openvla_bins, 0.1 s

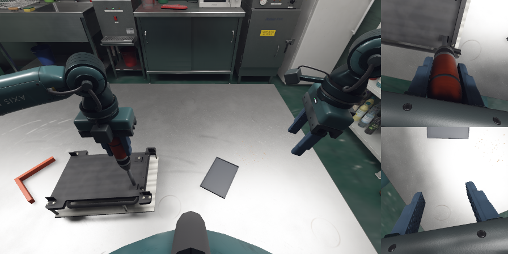R 249 28 430, -16 68 72, 27 -67 69, 60. L -180 59 464, 1 72 69, 100 -2 2, 34. Base. Head 0 44. Camera 1372, 0 -72 -69

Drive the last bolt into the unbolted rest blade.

128 128 128 128 128 128 140 128 129 129 128 128 128 56 128 128 128 128 128
